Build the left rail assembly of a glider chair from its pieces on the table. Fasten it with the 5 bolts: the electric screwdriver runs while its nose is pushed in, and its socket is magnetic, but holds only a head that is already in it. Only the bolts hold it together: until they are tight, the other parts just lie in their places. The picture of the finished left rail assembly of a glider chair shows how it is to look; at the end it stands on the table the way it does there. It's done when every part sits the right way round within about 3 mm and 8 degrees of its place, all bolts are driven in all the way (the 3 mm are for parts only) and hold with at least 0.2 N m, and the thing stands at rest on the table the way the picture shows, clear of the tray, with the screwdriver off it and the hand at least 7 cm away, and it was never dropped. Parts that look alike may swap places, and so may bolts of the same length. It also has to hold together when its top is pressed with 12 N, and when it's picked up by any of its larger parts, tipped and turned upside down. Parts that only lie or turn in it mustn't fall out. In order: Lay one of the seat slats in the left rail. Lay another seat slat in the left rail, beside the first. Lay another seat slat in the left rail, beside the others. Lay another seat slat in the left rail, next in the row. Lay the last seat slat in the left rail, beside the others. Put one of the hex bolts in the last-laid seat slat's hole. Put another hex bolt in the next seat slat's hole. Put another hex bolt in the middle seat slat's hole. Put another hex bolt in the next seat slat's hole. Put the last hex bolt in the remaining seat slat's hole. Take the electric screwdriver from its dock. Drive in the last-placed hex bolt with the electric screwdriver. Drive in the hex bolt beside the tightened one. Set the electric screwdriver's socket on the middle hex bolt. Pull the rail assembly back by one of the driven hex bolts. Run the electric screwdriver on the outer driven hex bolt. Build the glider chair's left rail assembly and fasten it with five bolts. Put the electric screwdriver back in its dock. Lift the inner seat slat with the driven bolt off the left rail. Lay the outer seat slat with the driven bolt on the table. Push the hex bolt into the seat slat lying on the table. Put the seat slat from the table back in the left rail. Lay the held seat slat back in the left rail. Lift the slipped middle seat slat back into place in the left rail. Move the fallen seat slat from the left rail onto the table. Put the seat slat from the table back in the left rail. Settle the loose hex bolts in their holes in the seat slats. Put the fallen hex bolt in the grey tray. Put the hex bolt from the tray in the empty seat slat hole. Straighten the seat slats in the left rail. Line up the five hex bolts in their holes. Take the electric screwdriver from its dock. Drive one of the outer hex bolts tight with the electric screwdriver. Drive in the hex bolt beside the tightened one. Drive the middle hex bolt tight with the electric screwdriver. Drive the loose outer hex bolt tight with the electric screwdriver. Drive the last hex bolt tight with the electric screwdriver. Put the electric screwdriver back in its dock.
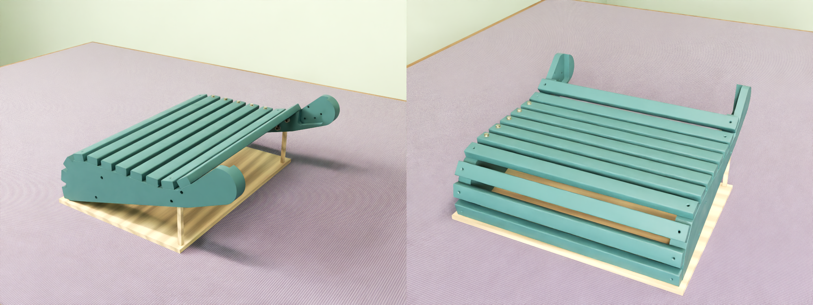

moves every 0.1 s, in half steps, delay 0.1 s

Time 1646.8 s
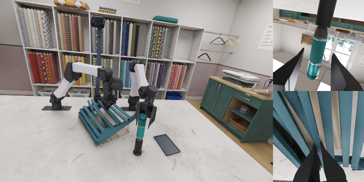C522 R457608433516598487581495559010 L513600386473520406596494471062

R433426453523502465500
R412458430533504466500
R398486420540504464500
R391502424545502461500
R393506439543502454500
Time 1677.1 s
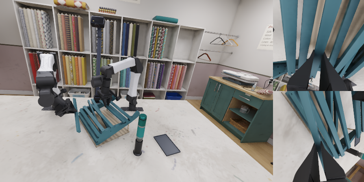C522 R415606414560577522571436529010 L451612448484597516422498437018

L499496496498504501500
hold
hold
hold
hold
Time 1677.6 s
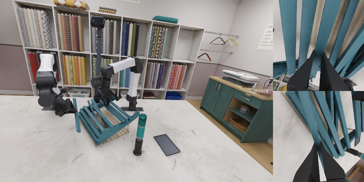C522 R415606414560577522571436529010 L451612448485597516421498438018

hold
hold
hold
hold
hold
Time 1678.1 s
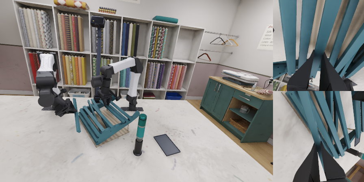C522 R415606414560577522571436529010 L451612448485597516421498438018

hold
hold
hold
hold
hold
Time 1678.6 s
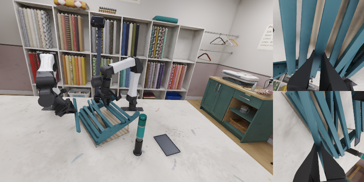C522 R415606414560577522571436529010 L451612448485597516421498438018

hold
hold
hold
hold
hold
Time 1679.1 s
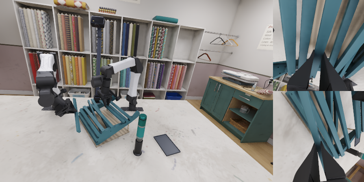C522 R415606414560577522571436529010 L451612448485597516421498438018

hold
hold
hold
hold
hold
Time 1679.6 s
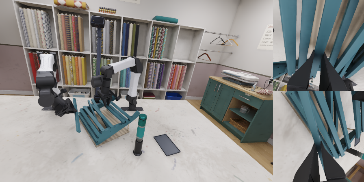C522 R415606414560577522571436529010 L451612448485597516421498438018

hold
hold
hold
hold
hold
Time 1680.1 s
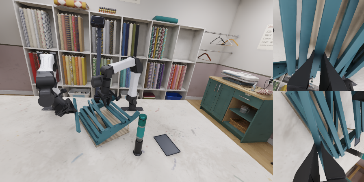C522 R415606414560577522571436529010 L451612448485597516421498438018

hold
hold
hold
hold
hold
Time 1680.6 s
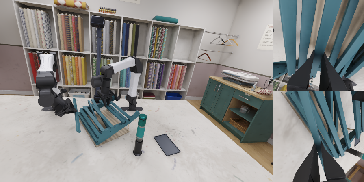C522 R415606414560577522571436529010 L451612448485597516421498438018

hold
hold
hold
hold
hold
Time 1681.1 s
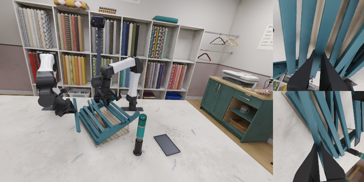C522 R415606414560577522571436529010 L451612448485597516421498438018

hold
hold
hold
hold
hold
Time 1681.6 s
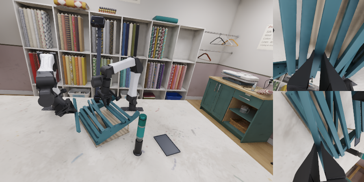C522 R415606414560577522571436529010 L451612448485597516421498438018

hold
hold
hold
hold
hold
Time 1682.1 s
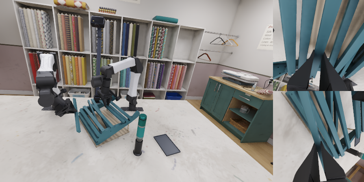C522 R415606414560577522571436529010 L451612448484597516421498438018

hold
hold
hold
hold
hold
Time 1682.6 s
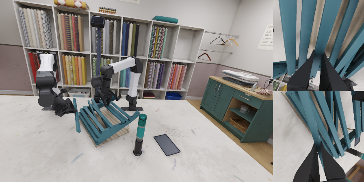C522 R415606414560577522571436529010 L451612448484597516421498438018

hold
hold
L497496497
L491494502498500501500
L484490506497500503500
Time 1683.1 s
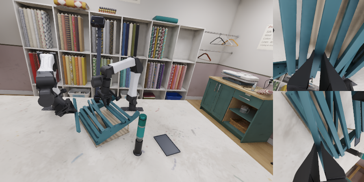C522 R415606414560577522571436529010 L451612448484597516421498438018

L473486513496500505500
L465484521
L460484528
L459486527497496503500
L462488522
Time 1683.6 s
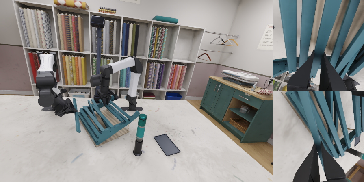C522 R415606414560577522571436529010 L448612452485597517420498440018

L468490516
hold
L482494499
hold
hold
